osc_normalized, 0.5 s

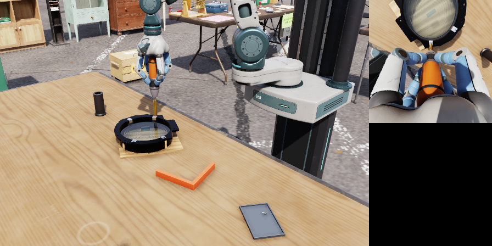R 455 -270 958, 0 0 -100, -22 -98 0, 27, tips 0 -23 156, 25 0 156, 0 23 157, -22 0 157. Base. Camera 1129 654 1354, -59 -67 -45, -75 66 0

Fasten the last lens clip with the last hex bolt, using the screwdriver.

[0.002, -0.001, 0.072, 0.000, 0.000, 0.000, 0.85, 0.000, 0.007, -0.004, 0.000, 0.000, 0.000, 0.000, 0.000, 0.000, 0.012, 0.006, -0.012, 0.000, 0.000, 0.000]
